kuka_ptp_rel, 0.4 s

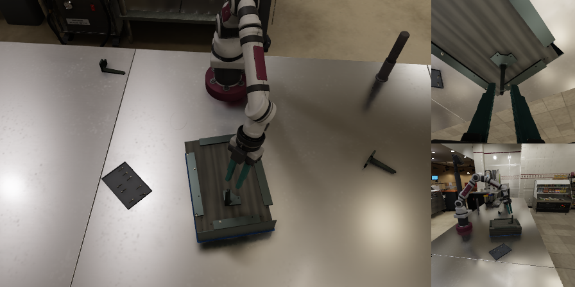R joints -12 33 85 -35 58 43, 509 46 190, 28 -20 -94, 58 82 0, 24. Camera 981 36 1108, -54 -5 -84, -8 100 0

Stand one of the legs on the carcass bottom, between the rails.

PTP_REL {A1 1.40, A2 4.35, A3 0.12, A4 0.75, A5 -5.66, A6 1.61}
